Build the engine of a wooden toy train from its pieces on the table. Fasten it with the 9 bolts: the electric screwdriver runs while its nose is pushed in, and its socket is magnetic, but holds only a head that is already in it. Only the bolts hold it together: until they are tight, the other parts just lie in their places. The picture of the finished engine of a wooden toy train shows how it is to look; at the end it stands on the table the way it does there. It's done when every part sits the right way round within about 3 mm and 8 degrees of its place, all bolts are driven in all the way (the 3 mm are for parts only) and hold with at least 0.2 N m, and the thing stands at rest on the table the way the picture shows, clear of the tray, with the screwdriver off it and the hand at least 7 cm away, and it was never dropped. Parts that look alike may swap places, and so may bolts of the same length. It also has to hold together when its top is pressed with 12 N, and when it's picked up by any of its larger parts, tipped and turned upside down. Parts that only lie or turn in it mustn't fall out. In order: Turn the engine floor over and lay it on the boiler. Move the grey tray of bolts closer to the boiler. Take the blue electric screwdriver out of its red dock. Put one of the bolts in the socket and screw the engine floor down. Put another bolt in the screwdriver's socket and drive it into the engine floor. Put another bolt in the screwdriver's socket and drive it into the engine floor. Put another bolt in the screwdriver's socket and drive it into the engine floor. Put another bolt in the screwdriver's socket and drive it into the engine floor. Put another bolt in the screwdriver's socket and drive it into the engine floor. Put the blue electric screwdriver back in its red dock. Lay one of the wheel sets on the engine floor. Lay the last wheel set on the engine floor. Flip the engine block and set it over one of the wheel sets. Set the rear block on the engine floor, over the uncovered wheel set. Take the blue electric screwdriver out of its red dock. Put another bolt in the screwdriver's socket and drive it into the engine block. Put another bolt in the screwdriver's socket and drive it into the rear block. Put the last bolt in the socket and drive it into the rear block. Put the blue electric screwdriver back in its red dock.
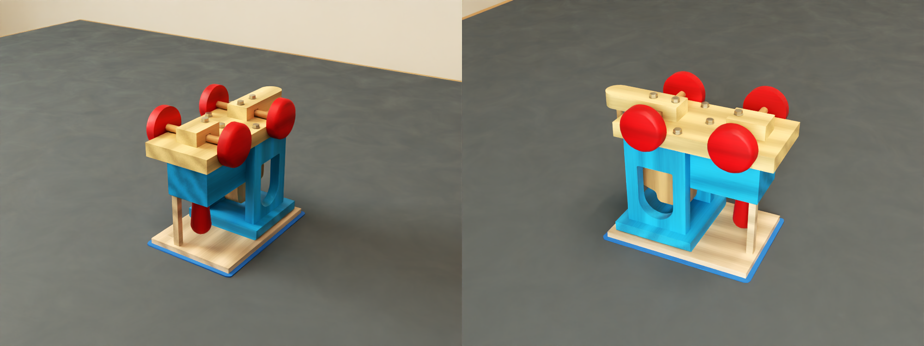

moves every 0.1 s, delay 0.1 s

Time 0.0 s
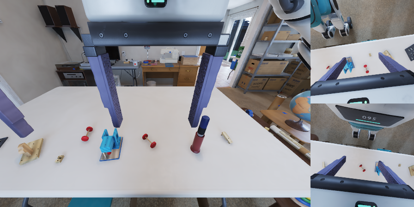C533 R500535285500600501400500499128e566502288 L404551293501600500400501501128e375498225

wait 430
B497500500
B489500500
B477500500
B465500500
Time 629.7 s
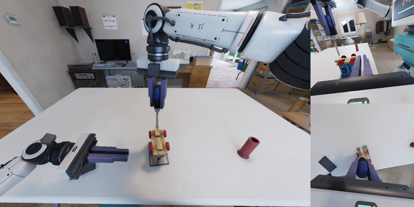C533 R501559335499600499594500466030e560506290 L477585299599511503503501400009e376586231

R501502501500501500500
R501502500
R501502500
R500503500
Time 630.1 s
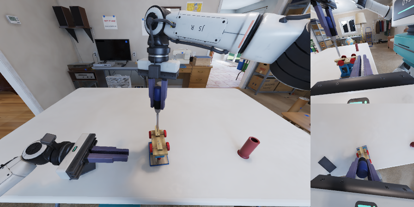C533 R502561335499600499594500465030e561506291 L477585299599511503503501400009e376586231

R500503500
R500502500
R500502500
R499502499
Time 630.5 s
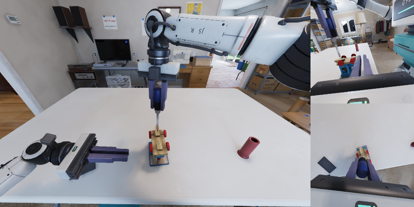C533 R502562336499600499594500465030e561507291 L477585299599511503503501400009e376586231

hold
hold
R500499500
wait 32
R500500500
R500504500
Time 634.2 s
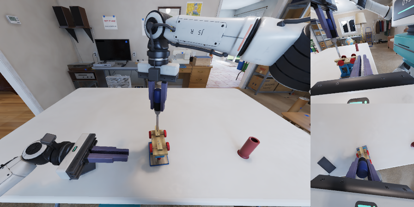C533 R502562335499600499594500465030e561507291 L477585299599511503503501400009e376586231

R500508500
R499510500
R499511500
R499510500
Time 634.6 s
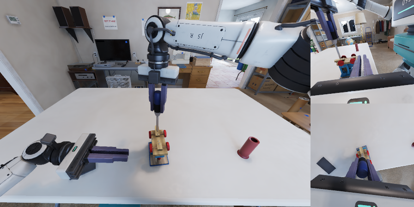C533 R502565336500600499594500465030e562508292 L477585299599511503503501400009e375586231

hold
hold
R499507501
hold
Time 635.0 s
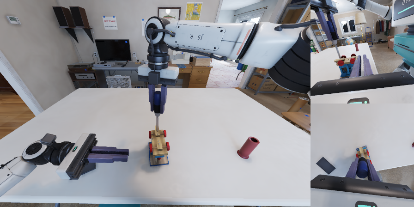C533 R502565336499600499594500465030e562508292 L477585299599511503503501400009e376586231

R499507500
hold
hold
hold
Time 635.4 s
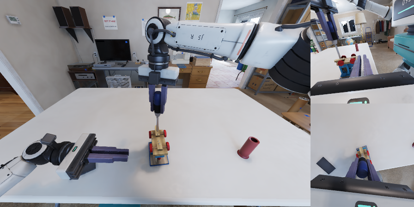C533 R502565336499600499594501465030e562508292 L477585299599511503503501400009e375586231

hold
L501500501
R500507500 L503499503
R499507500 L507498509500499504491
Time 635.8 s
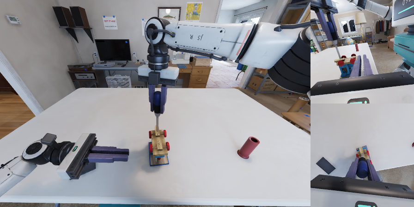C533 R502565336499600499594501465030e562508292 L478584300599512503503501400009e376586232

L515498519499498510500
R499508501 L522497527498497517500e506491544
L525497533497496524500e518494559
L526498538497494528500e528492569
